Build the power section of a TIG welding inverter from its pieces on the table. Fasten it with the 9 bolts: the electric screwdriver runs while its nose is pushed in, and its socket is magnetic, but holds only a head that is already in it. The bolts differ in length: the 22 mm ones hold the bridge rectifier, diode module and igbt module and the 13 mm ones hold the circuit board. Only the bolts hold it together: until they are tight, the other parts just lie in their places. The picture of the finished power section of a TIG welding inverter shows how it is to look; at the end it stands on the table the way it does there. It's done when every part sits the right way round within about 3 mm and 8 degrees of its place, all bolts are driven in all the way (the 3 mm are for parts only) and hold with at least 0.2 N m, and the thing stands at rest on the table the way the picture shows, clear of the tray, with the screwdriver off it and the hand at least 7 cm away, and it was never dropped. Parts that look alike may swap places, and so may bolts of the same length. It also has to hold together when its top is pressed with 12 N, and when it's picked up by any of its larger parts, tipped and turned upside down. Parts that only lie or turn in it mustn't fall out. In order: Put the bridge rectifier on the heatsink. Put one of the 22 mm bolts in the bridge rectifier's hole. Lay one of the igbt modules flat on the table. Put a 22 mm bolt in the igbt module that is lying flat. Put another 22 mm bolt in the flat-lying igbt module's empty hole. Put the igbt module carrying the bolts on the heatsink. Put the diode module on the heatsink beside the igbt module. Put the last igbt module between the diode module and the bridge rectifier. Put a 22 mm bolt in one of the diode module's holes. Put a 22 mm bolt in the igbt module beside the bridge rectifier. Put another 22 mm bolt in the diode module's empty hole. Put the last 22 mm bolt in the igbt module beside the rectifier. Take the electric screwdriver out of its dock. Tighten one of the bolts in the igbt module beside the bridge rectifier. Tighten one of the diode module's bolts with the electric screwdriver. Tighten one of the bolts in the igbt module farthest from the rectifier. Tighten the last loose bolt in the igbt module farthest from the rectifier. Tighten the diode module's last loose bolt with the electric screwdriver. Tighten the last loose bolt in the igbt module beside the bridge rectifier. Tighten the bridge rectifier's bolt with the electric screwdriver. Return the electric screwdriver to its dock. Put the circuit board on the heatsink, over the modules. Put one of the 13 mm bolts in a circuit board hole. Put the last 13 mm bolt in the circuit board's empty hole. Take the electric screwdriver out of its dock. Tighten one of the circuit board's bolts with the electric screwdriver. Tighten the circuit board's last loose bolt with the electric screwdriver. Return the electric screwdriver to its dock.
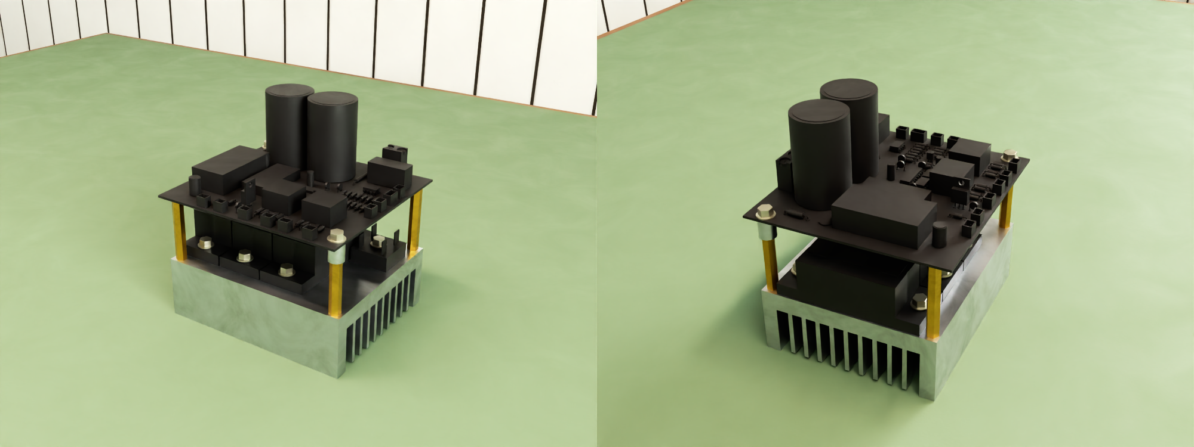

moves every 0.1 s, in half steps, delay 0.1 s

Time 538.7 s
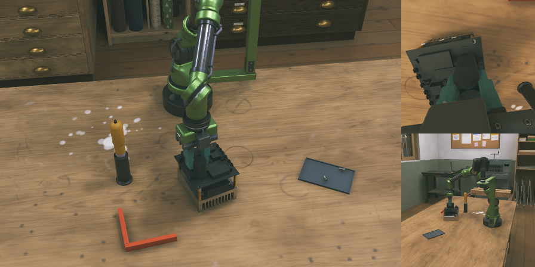C541 R498736489500600500410500457034e508647560

hold
hold
hold
R502500501
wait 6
R501500498500500500514
R501500498500500500511
R500500500
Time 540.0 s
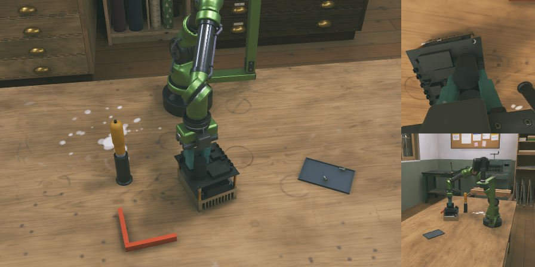C541 R499736489500600500410500457034e508647560

hold
R500498500
R500494500
R500484500
R498474499
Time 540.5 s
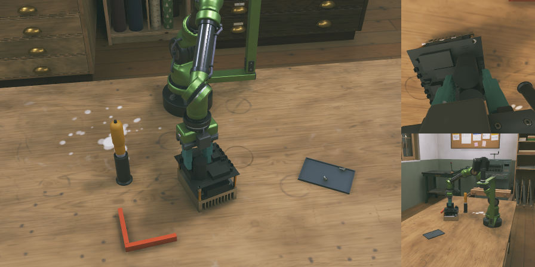C541 R499736489500600500410500457045e508647560

R498466499
R499462502
R501464503
R499472502
R500482500
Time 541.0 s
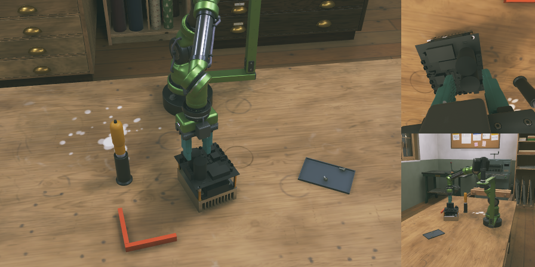C541 R499727489500600500410500457045e507645563

R500492500
hold
hold
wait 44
R506500501
R517500502503502499473
